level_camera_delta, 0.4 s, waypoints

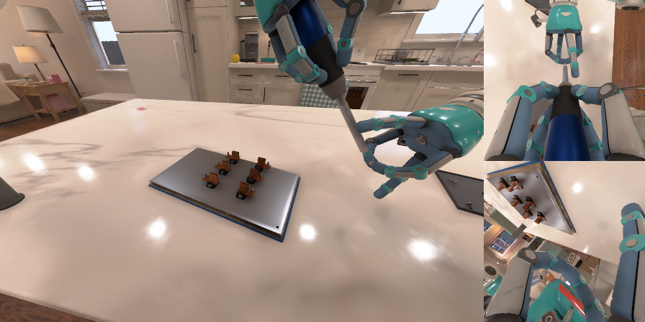R 206 152 208, -81 58 -10, 12 0 -99, 0, tips 0 -4 110, 84 0 118, 0 4 111, -84 0 117. L 107 17 239, 59 78 -17, 54 -55 -63, 23, tips 0 20 121, 17 0 122, 0 -17 121, -20 0 122. Base. Camera 261, 0 56 83, 100 0 0

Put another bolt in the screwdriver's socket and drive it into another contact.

R500500500500500500501t500502498i500500500m500496497r500500500 L511511498506508498485t500472480i461498466m499539466r539498468 B500500500
